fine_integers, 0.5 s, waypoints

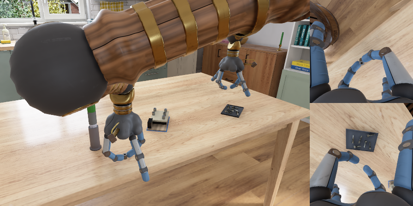R 570 -389 129, 0 0 -100, 38 92 0, 24, tips 0 -22 163, 144 0 159, 0 22 163, -144 0 160. L 560 334 46, 1 0 -100, 16 99 0, 12, tips 0 15 163, 132 0 168, 0 -16 163, -131 0 169. Base. Camera 19 726 524, 66 -65 -38, -70 -71 0
57019,-38920,12927,-6110,-30795,21,2382,0,-2190,16317,14403,-13,15940,4,2152,16313,-14363,-5,15974,56000,33421,4580,2566,31258,62,1167,0,1531,16313,13160,-3,16845,-12,-1597,16330,-13125,26,16859,0,0,0

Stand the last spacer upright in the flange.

57031,-38946,12909,-6111,-30797,9,2343,0,-2111,16341,14585,-14,15773,4,2159,16333,-14638,-5,15711,59278,27796,7758,-3010,31295,31,0,0,1231,16113,13227,-3,16793,-12,-1263,16054,-13206,25,16837,-13,3,1
